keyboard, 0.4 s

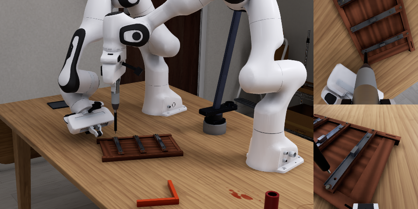R -223 731 1875, 54 52 -66, -77 0 -64, 0. L -152 532 1868, 1 100 0, -19 0 -98, 32. Camera 774, 0 31 95, 100 -2 0

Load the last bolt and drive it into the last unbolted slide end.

L> a1 f9 x32
